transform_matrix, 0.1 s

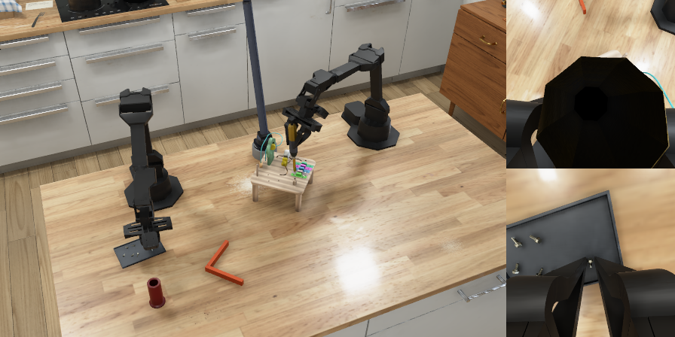R 340 -544 17, -1 0 -100, 11 99 0, 10. L 268 -10 233, 14 -39 -91, -94 -33 0, 28. Camera 1589 -671 1310, -73 28 -63, 37 93 -1
right matrix: -0.994 0.110 -0.013 0.340 0.110 0.994 0.002 -0.544 0.013 0.000 -1.000 0.017; gripper: 0.010
left matrix: 0.297 -0.944 0.142 0.268 -0.858 -0.329 -0.394 -0.010 0.418 -0.005 -0.908 0.233; gripper: 0.028

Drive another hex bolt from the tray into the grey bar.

right matrix: -0.994 0.110 -0.013 0.340 0.110 0.994 0.001 -0.544 0.013 0.000 -1.000 0.017
left matrix: 0.297 -0.944 0.142 0.268 -0.859 -0.329 -0.393 -0.010 0.418 -0.005 -0.909 0.233; gripper: 0.023
